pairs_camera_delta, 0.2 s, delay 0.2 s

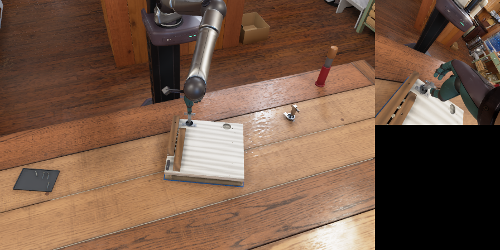R 9 -72 1350, -2 66 75, 2 -75 66, 32, tips 15 24 125, 24 71 126, 6 70 125, -10 40 66, -22 39 60. Base. Camera 1087, 1 -68 -74

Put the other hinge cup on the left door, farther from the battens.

position x=+1 y=-8 z=-9 rotation rx=+0.1 ry=-0.1 rz=+0.0 thumb thumb_x=+0 thumb_y=+0 thumb_z=+0 index index_x=+0 index_y=+1 index_z=+0 middle middle_x=+0 middle_y=+0 middle_z=+1 ring ring_x=+0 ring_y=+0 ring_z=+0 little little_x=+0 little_y=+0 little_z=+0 | base forward=+0 left=+0 turn_left=+0.0
